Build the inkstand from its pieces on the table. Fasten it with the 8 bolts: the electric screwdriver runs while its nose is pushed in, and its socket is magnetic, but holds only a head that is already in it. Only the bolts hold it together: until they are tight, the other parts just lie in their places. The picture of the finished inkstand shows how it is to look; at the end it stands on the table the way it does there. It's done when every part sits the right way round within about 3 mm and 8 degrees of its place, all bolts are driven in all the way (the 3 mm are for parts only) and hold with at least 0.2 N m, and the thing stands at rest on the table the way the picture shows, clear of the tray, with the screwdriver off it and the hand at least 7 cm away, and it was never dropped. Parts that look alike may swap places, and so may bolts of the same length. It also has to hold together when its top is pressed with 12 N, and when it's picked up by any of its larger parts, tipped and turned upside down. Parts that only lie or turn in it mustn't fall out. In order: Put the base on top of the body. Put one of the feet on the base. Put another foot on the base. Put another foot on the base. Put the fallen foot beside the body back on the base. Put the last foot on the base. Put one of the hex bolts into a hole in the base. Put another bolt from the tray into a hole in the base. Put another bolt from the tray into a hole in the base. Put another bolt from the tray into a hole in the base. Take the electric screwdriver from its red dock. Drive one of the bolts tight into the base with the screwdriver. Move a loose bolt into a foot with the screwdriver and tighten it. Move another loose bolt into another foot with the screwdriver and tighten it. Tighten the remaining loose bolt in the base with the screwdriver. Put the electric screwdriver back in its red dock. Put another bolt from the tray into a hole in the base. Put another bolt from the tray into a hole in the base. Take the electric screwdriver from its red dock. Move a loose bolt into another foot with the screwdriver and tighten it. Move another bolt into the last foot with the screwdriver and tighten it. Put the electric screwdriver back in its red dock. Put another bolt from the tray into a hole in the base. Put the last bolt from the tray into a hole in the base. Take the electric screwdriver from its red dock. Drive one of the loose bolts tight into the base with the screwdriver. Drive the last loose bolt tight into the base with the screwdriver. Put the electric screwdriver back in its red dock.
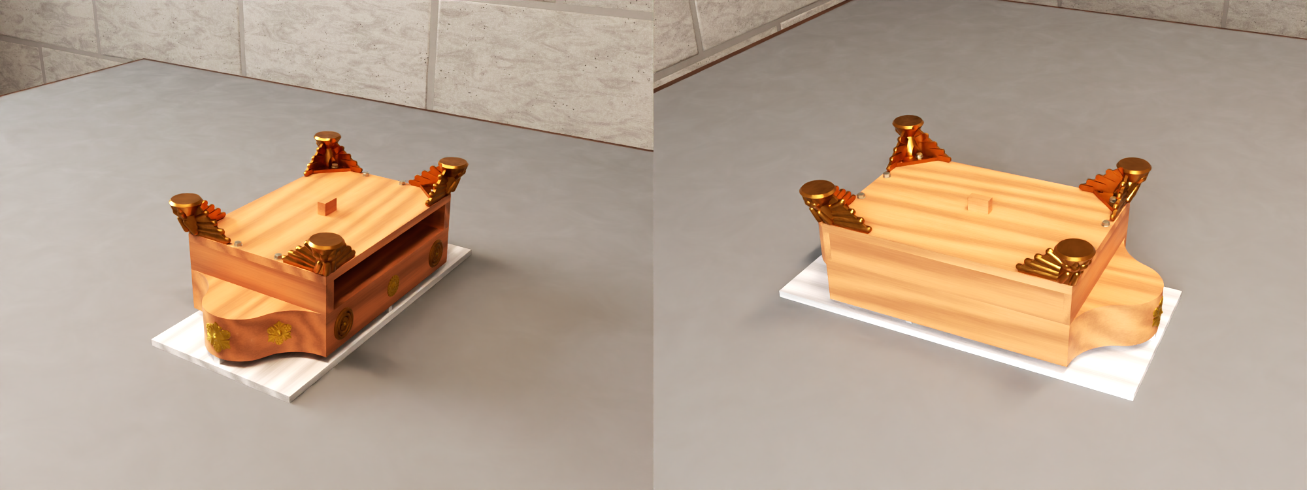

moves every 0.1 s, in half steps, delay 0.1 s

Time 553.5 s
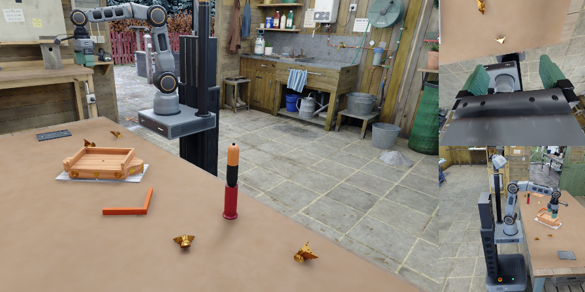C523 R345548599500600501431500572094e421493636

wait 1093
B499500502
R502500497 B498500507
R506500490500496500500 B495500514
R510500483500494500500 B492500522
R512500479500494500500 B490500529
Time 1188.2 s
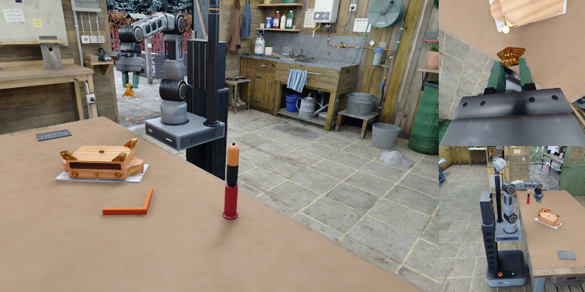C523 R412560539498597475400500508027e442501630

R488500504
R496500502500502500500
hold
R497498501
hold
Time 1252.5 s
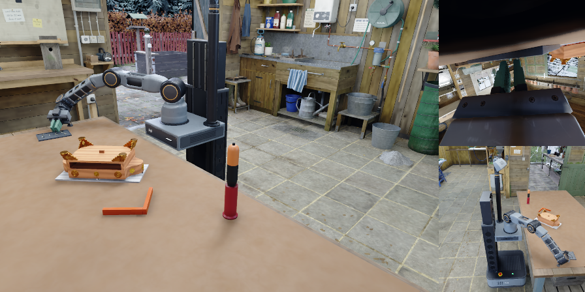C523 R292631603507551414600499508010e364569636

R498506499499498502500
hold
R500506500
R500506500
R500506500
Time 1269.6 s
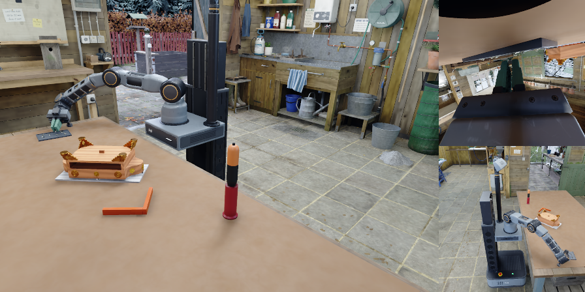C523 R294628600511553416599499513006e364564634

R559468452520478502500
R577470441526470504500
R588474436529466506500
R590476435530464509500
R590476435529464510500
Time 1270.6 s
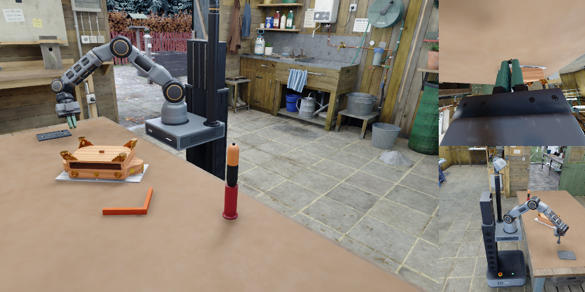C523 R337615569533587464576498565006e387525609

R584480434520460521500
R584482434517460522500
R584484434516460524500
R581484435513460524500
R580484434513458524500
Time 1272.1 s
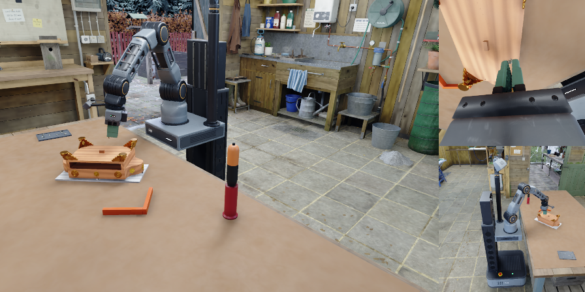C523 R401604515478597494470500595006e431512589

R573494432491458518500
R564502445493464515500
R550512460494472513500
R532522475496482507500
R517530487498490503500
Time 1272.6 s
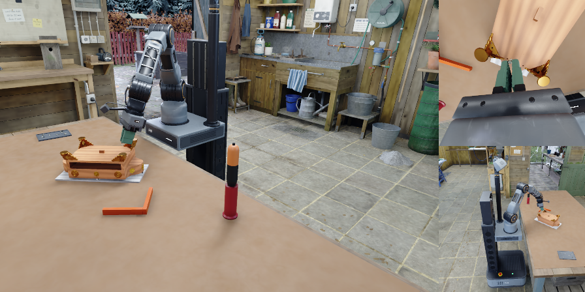C523 R416605502470593481444499583006e437514584

R506530494
R503526499
R500520500
R499514502
R499506502
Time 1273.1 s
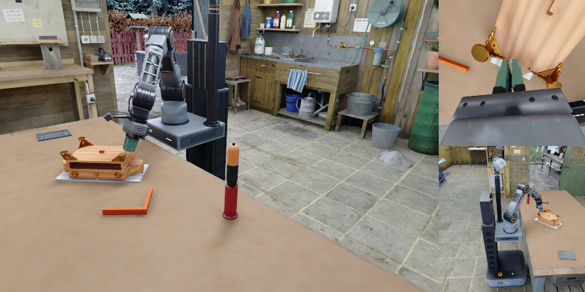C523 R417611501470593480442499582006e437516581

hold
R500500500
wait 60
R502502501
R504506500
R504508500
R503508502
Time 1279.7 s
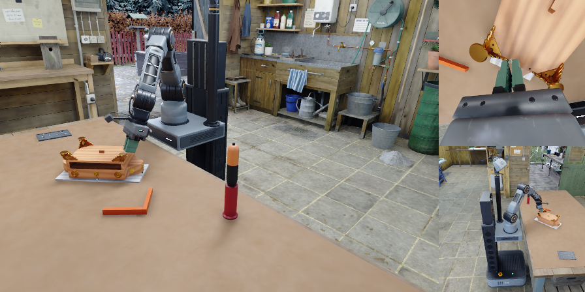C523 R417613502470593480442499582006e437516580

R503508502
R502508501
R500508500
R499506502
R500504500
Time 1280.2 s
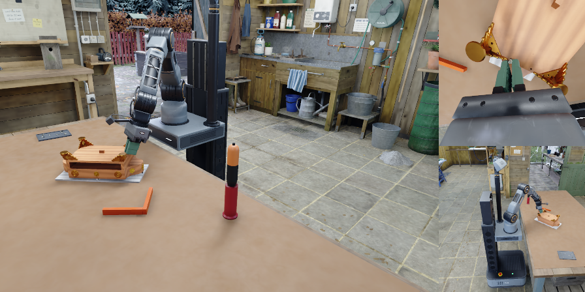C523 R418614502470593480442499582006e438517580

R500504500
R500506500
R500506500
hold
hold
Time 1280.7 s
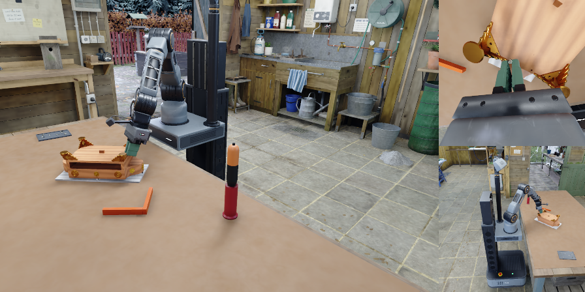C523 R418616502470593480442499582006e438517579

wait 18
R500500500500500500514
R500500500500500500506
hold
hold
hold
hold
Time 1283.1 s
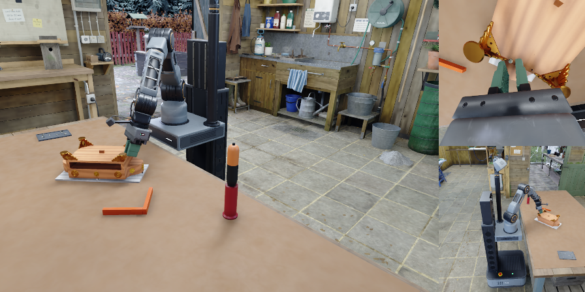C523 R418616502470593480442499582012e438517579

hold
hold
hold
hold
hold
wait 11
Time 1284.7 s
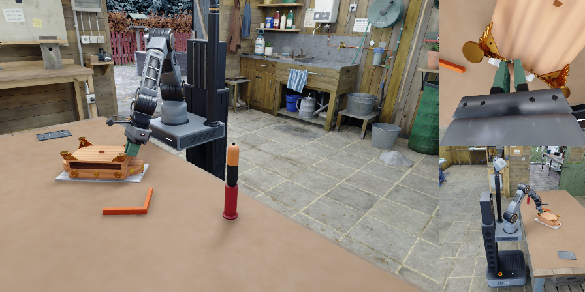C523 R418616502470593480442499582012e438517579

hold
hold
hold
hold
hold
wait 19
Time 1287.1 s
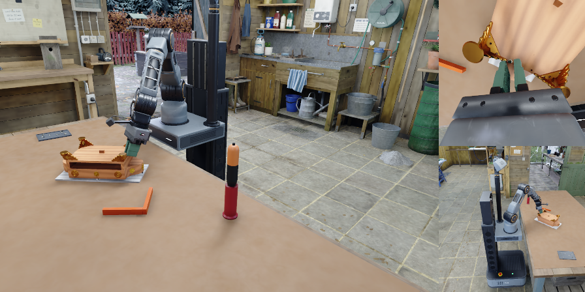C523 R418616502470593480442499582012e438517579

hold
hold
hold
hold
hold
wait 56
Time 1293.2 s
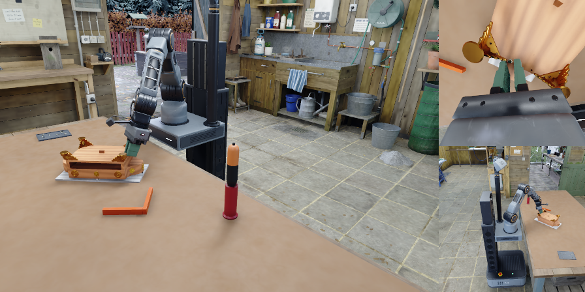C523 R418616502470593480442499582012e438517579

hold
hold
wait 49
R499496502
R499492502
R495484504502498501500
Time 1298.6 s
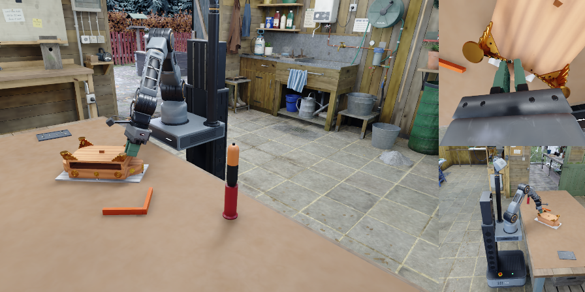C523 R418615502470593480442499582012e438517579

R487476506505496503500
R472466516512492507500
R458462526521488512504
R440460541531484514500
R424462552540482515500
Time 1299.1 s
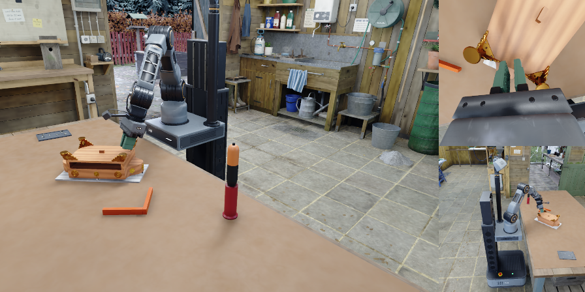C523 R411608506465593488437486577012e436514583

R413464560547480514500
R410470565549480511500
R409474569552482506500
R408478575553484501500
R411486575550484495500
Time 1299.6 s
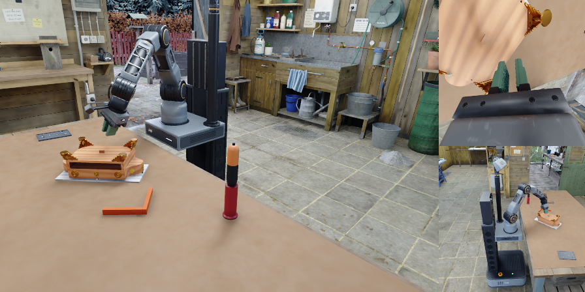C523 R389599522457588520428453552016e429515584

R412492576550486490500
R414500577548490487500
R415504579545492483504
R417508580542492481500
R419512580538494479500
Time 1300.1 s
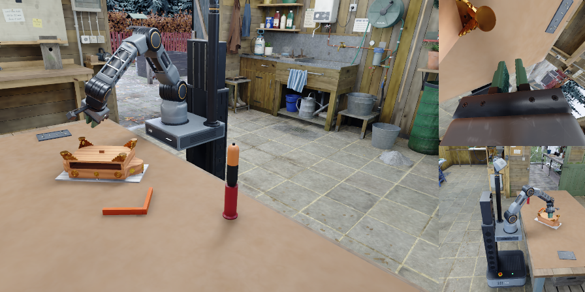C523 R366598542463578550418447522016e418519583

R421518581535496477500
R424524580532498475503
R425526578529500475500
R426528577526500476500
R426528577523500477500
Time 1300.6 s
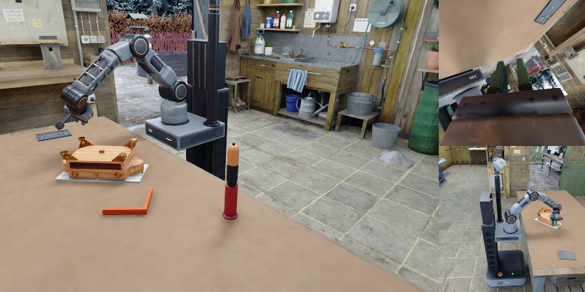C523 R346603563477567571408462506020e403527583

R425530578521502477500
R426530577518502478504
R426530577516502477500
R427530575513502478500
R426532577511502478500
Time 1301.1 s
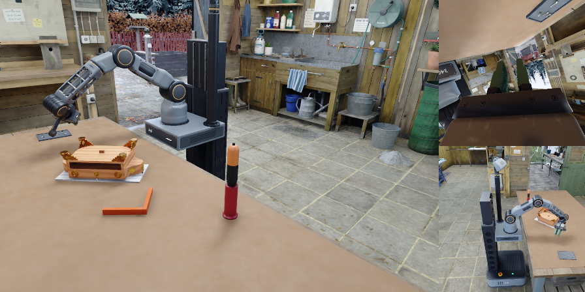C523 R327611583492557582402482503023e386540586

R427532575510502483500
R429532572509504485500
R436534564507504485500
R446534554504502489500
R461534542504500493500
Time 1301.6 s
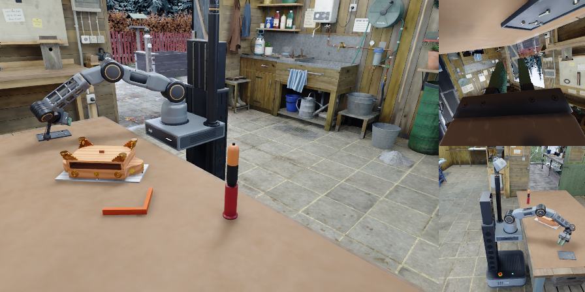C523 R309619601504551586400498506023e373558593

R475536527502500497500
R486534512
R493528503
R498520499
R500514500
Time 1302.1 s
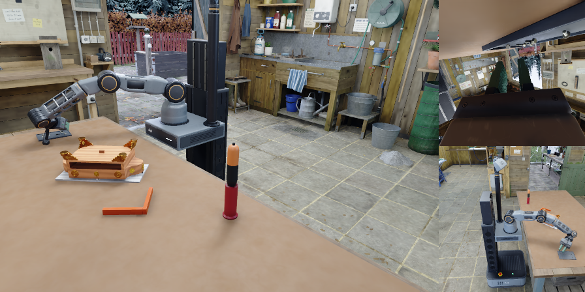C523 R304627606506550587400500507023e371566594

R500508500
hold
hold
hold
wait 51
R500500500501500498495
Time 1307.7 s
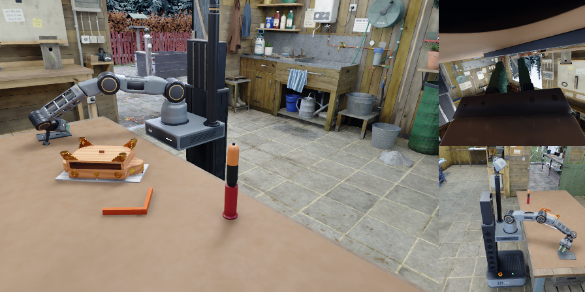C523 R304629606506550587400500506023e370567594

hold
R498502499500500500488
R499504497
R499506497500500500497
R501506498
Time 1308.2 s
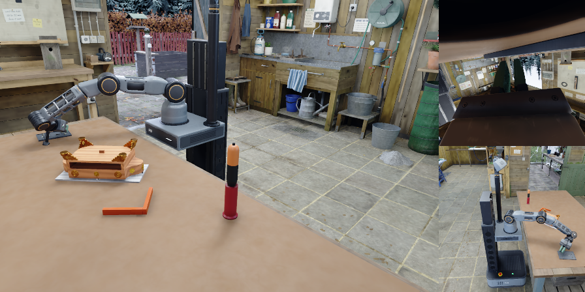C523 R304630605506549587400500506011e370568594

R500506500
R500506500
hold
R499504502
R499504502
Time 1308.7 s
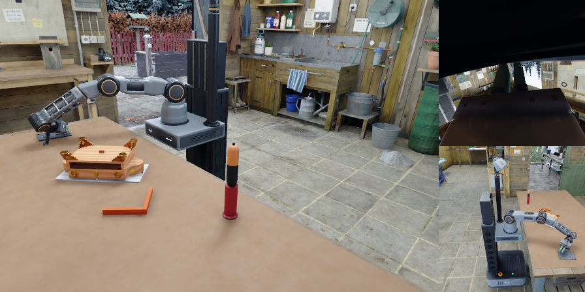C523 R304631605506549587400501506011e370569594

R500506500
R500506500
R500506500
R500504500
hold
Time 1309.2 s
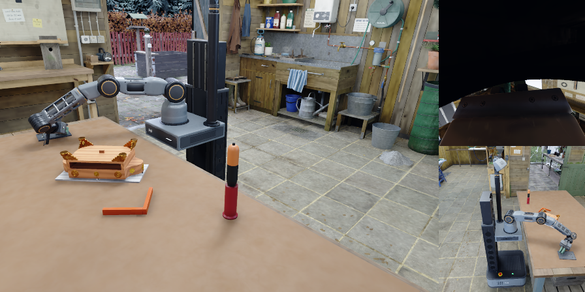C523 R304632605506549587400500506011e370570594

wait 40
R500502500500500500489
hold
hold
hold
hold
hold
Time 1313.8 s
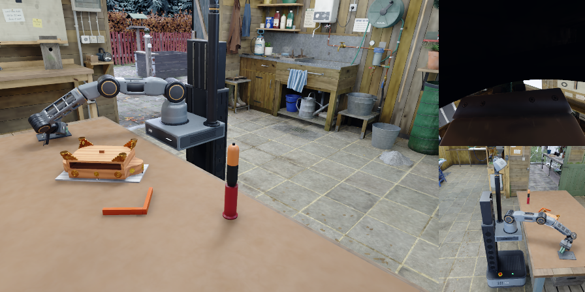C523 R304632605506549587400500506006e370571594

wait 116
R502498501
R501492498
R502480492497498498500
R507472481492496498500
R516464465487492494500
R525462450482488491500
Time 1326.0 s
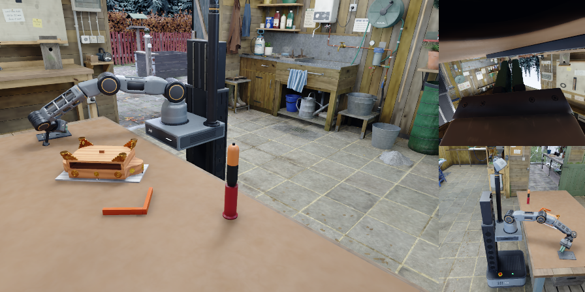C523 R305628603505552585400502504006e372563593

R536462433475484487500
R544466419469482486500
R548468408465480484500
R553468404464480483500
R554468402464478483500
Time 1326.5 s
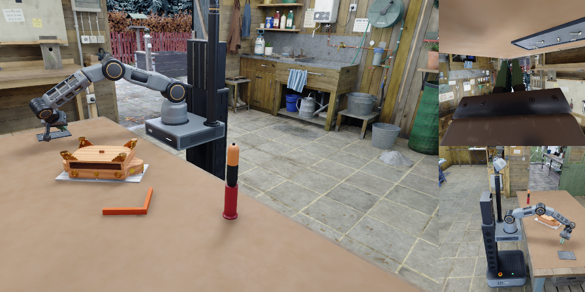C523 R316619583500572570402513486006e382545588

R554470402464478483500
R554472402462478482500
R554474402462478482500
R555476400461478483500
R556480399462478482500
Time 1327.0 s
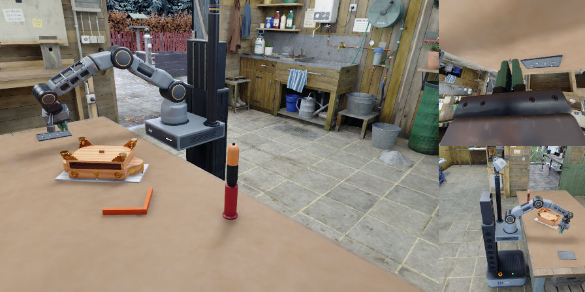C523 R330612558501590543410519462006e392534586

R556480399462478482500
R556482399462478482500
R557482397461478483500
R556484396459476482500
R558484395460476481500
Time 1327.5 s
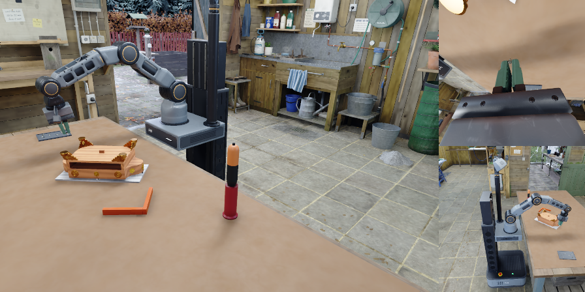C523 R345607532510599512423516439006e398531582

R556486399462478482500
R553490404464480483500
R548494417467480485500
R539502435474484489500
R529512452481490493500
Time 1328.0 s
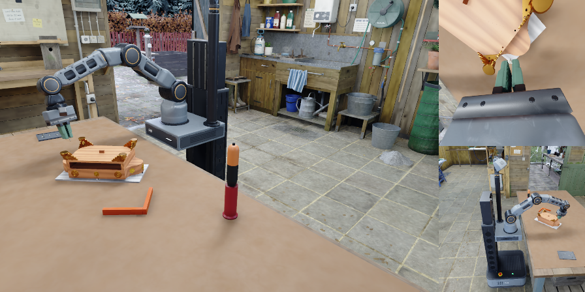C523 R359604508525596485438504422006e400534577

R516526473489494496500
R507530485
R503530495497498498500
R501524498498500499500
R499516502
